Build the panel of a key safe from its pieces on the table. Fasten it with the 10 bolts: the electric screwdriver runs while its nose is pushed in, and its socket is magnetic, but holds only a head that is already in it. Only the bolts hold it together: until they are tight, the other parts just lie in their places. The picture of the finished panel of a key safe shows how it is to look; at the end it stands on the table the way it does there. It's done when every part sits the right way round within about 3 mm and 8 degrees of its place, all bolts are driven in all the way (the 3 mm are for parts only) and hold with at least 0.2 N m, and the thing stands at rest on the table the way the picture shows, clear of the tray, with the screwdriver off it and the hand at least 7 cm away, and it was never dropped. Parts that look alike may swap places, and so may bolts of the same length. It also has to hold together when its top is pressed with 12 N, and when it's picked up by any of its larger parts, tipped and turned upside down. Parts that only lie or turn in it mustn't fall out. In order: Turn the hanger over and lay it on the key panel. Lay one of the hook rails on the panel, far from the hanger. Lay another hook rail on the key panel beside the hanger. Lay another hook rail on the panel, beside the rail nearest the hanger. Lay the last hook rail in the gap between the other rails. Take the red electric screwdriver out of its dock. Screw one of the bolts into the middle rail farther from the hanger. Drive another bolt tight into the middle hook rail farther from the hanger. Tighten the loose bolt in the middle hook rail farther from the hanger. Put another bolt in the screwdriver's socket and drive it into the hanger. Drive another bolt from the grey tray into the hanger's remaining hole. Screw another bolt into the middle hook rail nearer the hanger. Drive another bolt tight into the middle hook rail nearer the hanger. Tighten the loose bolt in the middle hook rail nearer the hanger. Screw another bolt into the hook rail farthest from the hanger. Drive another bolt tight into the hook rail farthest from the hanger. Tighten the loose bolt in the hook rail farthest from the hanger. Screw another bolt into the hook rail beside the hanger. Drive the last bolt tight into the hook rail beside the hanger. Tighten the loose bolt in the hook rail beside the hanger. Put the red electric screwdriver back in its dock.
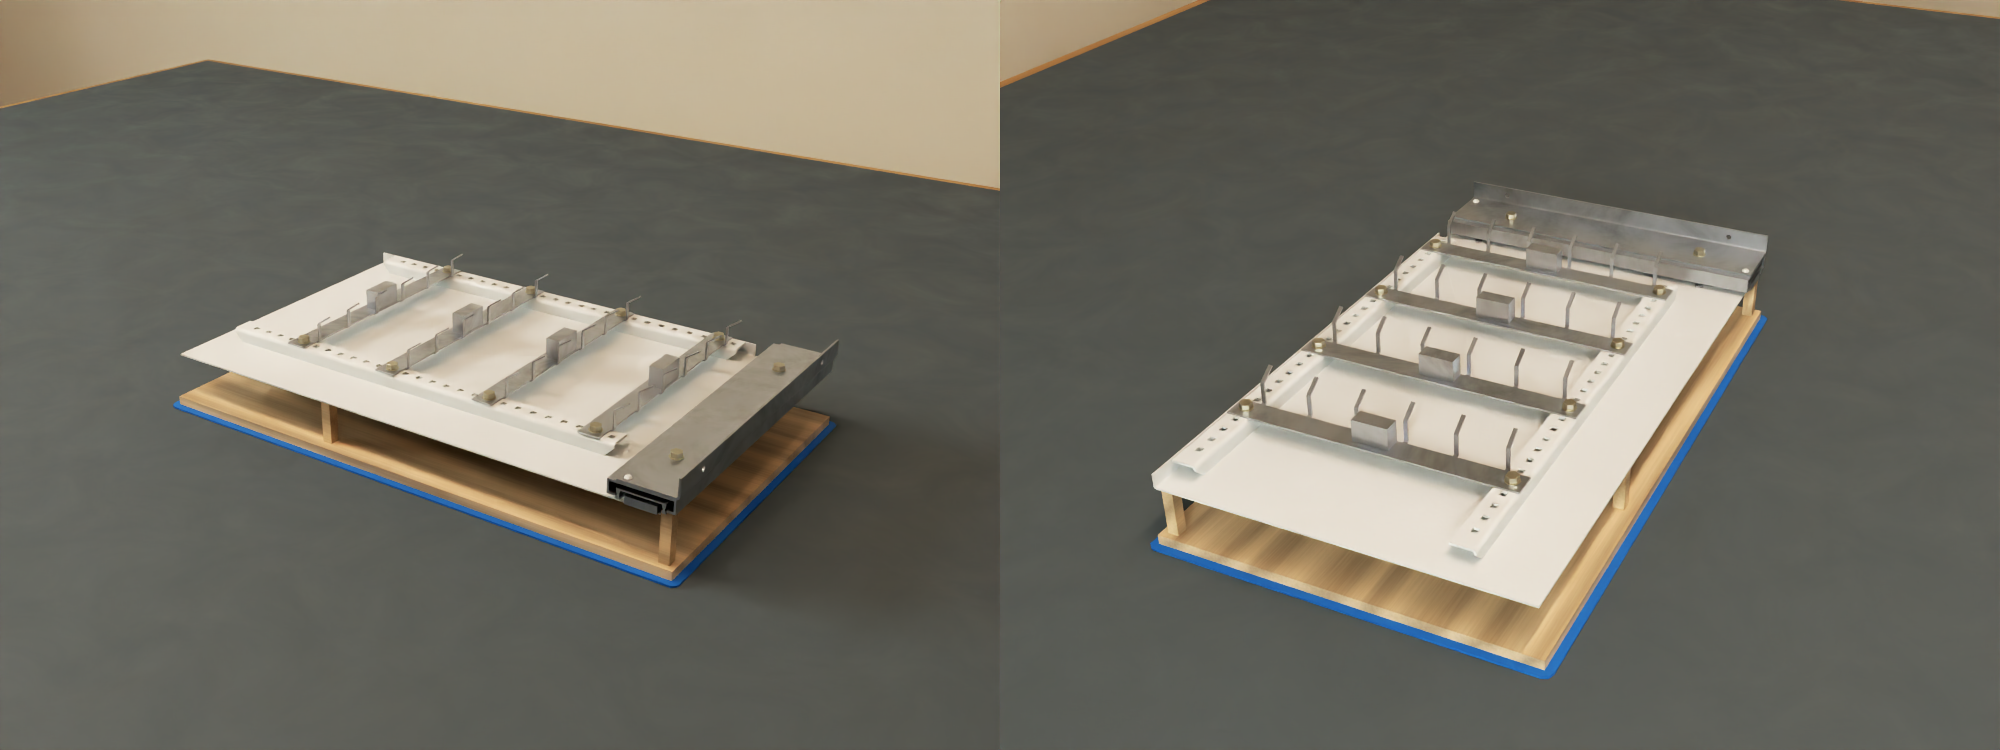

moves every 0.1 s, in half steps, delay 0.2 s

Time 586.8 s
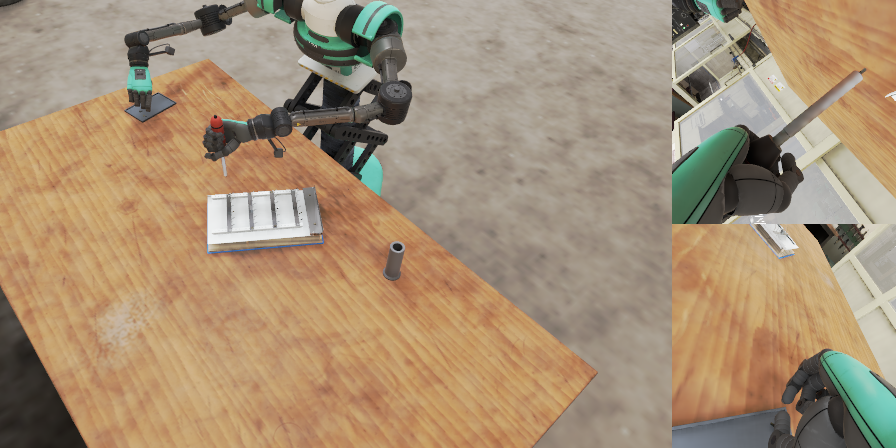C547 R355766620492599492523494403001t518535606i518559608m506543574r490540566l479539560e397734715 L426725515437515423575485436000t535436603i520462567m506464568r491468562l478469561e552711565

R486494500499522493500 L503510497r498490494
L501506501
Le501496499
Lr499489495
R501498501500500500500
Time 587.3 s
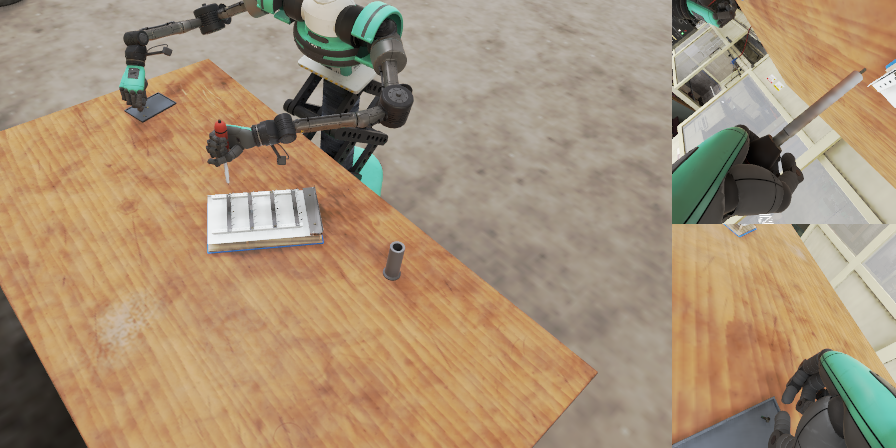C547 R352766620497600493502493400001t518535606i518559608m506543574r490540566l479539560e396733716 L427727513437512423575484436000t535436603i520462568m506464568r491468562l478469561e553714566

Lm499490492
hold
Ll500492488
Li500492488
hold
Lm500490492r498490493
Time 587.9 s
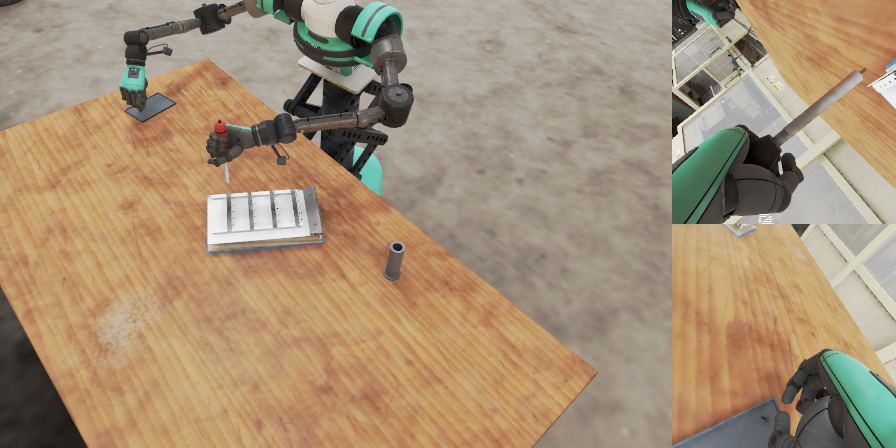C547 R352766620497600493502493400001t518535606i518559608m506543574r490540566l479539560e396733716 L427727513437512423575484436000t535436603i520462568m505464568r491467564l478469561e553714566

hold
Lr499491492
L503498492l500492487
L505498476
L504500469
L501504472
L499508482
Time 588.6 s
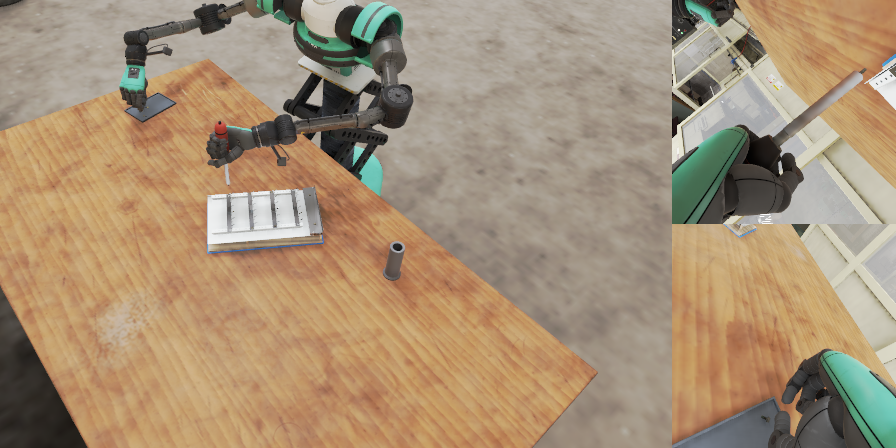C547 R352766620497600493502493400001t518535606i518559608m506543574r490540566l479539560e396733716 L428727511437511423575483436000t535436603i520462567m505464568r491467563l478469561e553715566

L500512492
L501514499i501492488
L503514500
hold
L500502500
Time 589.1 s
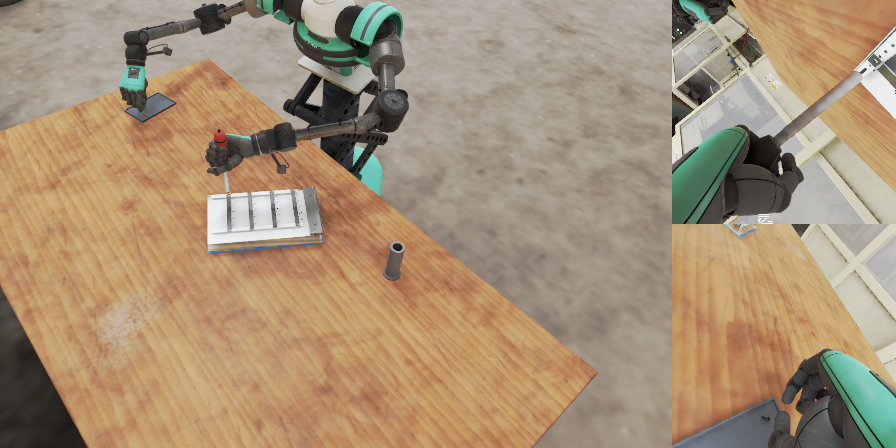C547 R352766620497600493502493400001t518535606i518559608m506543574r490540566l479539560e396733716 L428730507437512423575484436000t535436603i520462567m505464568r491467563l478469561e550719567

hold
hold
L501498501i501492489
hold
Ll501492487
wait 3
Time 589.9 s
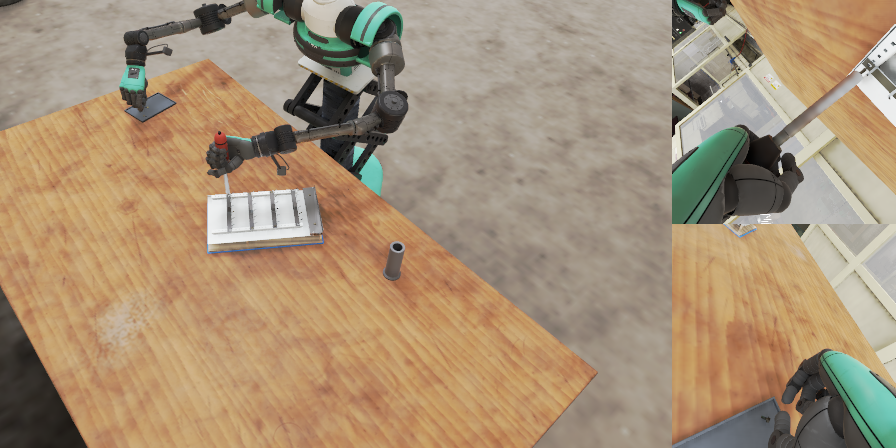C547 R352766620497600493502493400001t518535606i518559608m506543574r490540566l479539560e396733716 L428731507437512423575484436000t535436603i520462567m505464568r491468563l478469561e550720567

hold
L501500501
L501504501
L501506501r498491492
L501504501m500490491
L501504501
Li500492489
L500502500
